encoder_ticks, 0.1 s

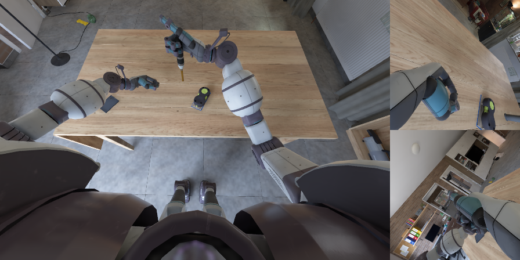R joints 35 13 -28 104 99 -57 33, 553 154 1156, -57 82 5, 82 57 2, 0, tips 86 116 98, 32 46 79, 7 44 72. L joints 40 57 -53 86 119 -35 29, 646 260 839, -13 -93 -34, -87 -6 50, 0, tips 24 -49 133, 28 -65 135, 8 -55 83. Torso joints 549. Base. Camera 110 3 1502, 36 2 -93, 6 -100 0
2448,2200,1734,3233,3171,1397,2421,0,86,116,98,32,46,79,7,44,72,2501,2697,1444,3021,3397,1645,2376,0,24,-49,133,28,-65,135,8,-55,83,549,0,0,2048

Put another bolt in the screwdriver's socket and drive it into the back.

2449,2202,1734,3234,3169,1396,2421,0,83,118,99,32,48,75,7,48,69,2479,2635,1504,2976,3475,1555,2247,0,25,-53,131,28,-63,134,8,-54,83,549,0,0,2048
